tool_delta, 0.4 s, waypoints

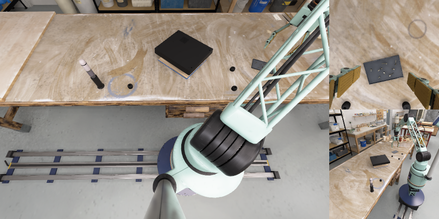R 741 604 708, -6 100 -6, 71 0 -71, 130. Base. Head -26 65. Camera 726, 0 91 42, 100 0 0

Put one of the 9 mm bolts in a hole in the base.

R503501547500501500500
